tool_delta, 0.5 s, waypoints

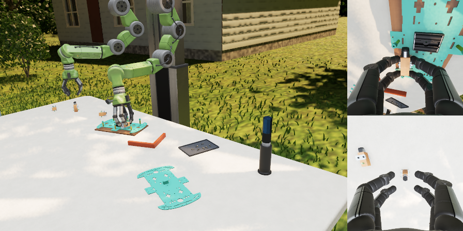R -647 433 1748, 1 100 0, 99 -1 16, 42, tips 18 -29 146, 18 29 146, -18 29 146, -18 -29 146. L -270 505 1356, 13 95 -28, 42 20 89, 19, tips 18 17 147, 18 -18 146, -18 -15 146, -18 14 146. Base. Camera 550, -2 33 94, 100 5 0

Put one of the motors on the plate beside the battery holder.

R500500500500500500501t500500500i500500500m500500500r500500500 L500502502500500500485t500490497i500517493m500514494r500485494 B500500500
